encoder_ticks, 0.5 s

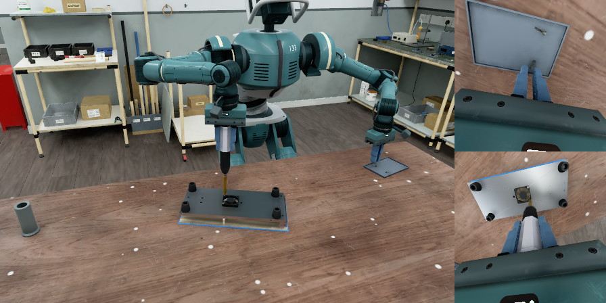R joints 99 58 -90 98 -85 97 61, 469 -305 222, 0 -1 -100, -35 -94 0, 29. L joints 30 67 -43 116 -114 89 53, 372 329 34, 1 0 -100, 22 -98 0, 11. Torso joints 351. Base. Camera 1293 -551 656, -85 26 -47, 29 96 1
3169,2710,1026,3166,1084,3148,2739,29,2384,2807,1555,3366,756,3056,2651,11,351,0,0,2048

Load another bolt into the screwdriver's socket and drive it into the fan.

3072,2705,1149,3166,1041,3196,2742,0,2386,2807,1556,3368,758,3059,2651,21,350,0,0,2048
